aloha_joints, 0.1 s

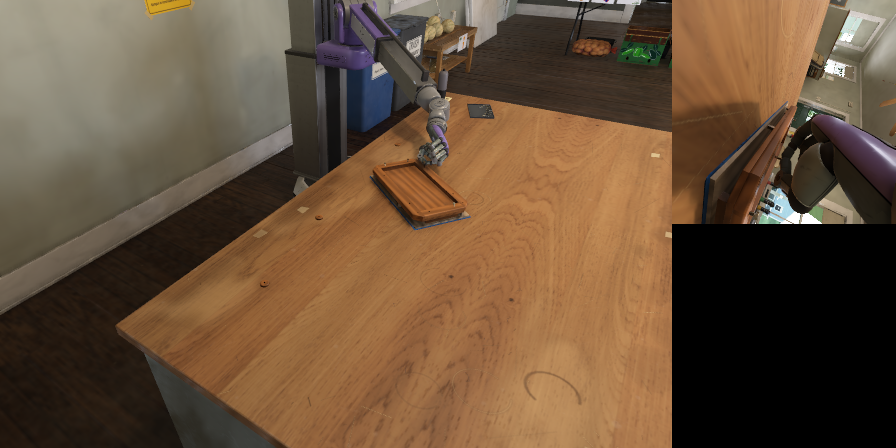R joints 36 76 309 -76 -34 11, 716 -656 53, -31 -86 -41, 94 -34 0, 0, tips 17 43 103, 20 54 103, 7 33 79, -8 30 71, -17 31 64. Torso joints 595. Base. Camera 1205 -1810 698, -47 67 -58, 82 57 -2
[0.627, 1.334, 0.309, -1.335, -0.588, 0.194, 0.00, 0.017, 0.043, 0.103, 0.020, 0.054, 0.103, 0.007, 0.033, 0.079, -0.008, 0.030, 0.071, -0.017, 0.031, 0.064, 0.595, 0.000, 0.000, 0.000]

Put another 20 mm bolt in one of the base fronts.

[0.626, 1.333, 0.310, -1.336, -0.589, 0.196, 0.00, 0.017, 0.044, 0.103, 0.020, 0.053, 0.102, 0.007, 0.034, 0.079, -0.008, 0.029, 0.071, -0.017, 0.031, 0.065, 0.595, 0.000, 0.000, 0.000]
